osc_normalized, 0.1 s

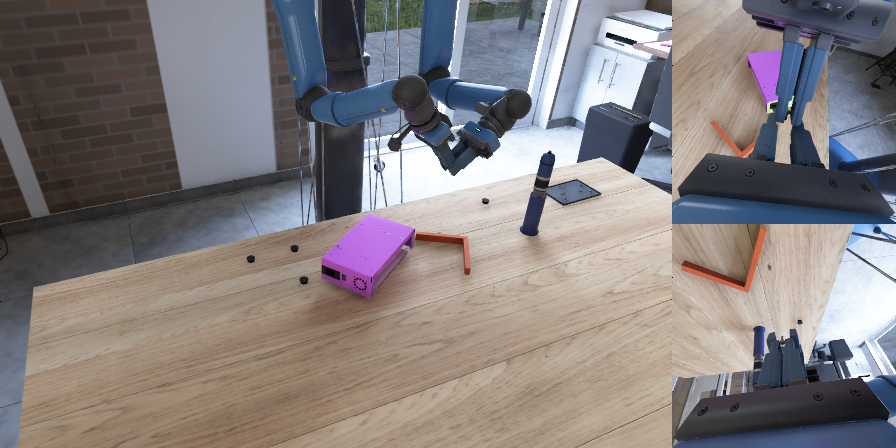R 417 59 975, -5 55 -83, -99 -10 0, 6. L 416 73 949, 9 -81 -57, -99 -11 0, 22. Base. Camera 1356 -606 1547, -77 31 -56, 37 93 0

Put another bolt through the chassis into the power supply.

[0.001, 0.000, 0.005, 0.000, 0.000, 0.000, 1.00, 0.005, 0.012, 0.006, 0.000, 0.000, 0.000, 0.54, 0.000, 0.000, 0.000]
